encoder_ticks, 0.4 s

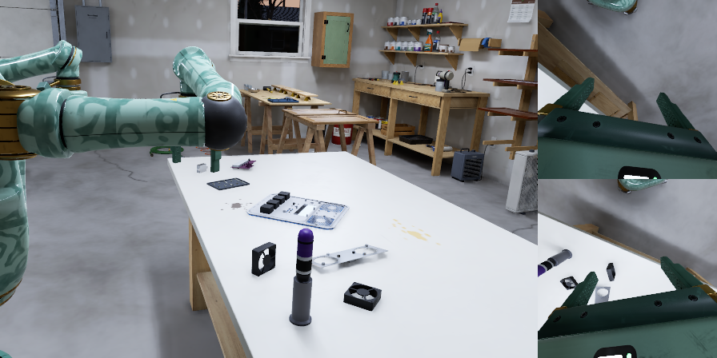R joints 97 50 -76 108 141 -130 105, 465 -243 293, 0 0 -100, 0 100 0, 110. L joints 96 50 -74 108 141 -131 106, 465 242 293, 0 0 -100, 0 100 0, 110. Torso joints 310. Base. Camera -270 -956 557, 79 54 -28, 58 -82 4
3157,2622,1189,3278,3650,570,3243,110,3144,2619,1206,3278,3656,554,3255,110,310,0,0,2048

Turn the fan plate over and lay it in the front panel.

3156,2621,1189,3276,3650,570,3242,110,3143,2618,1206,3276,3656,553,3255,110,310,36,3,2043
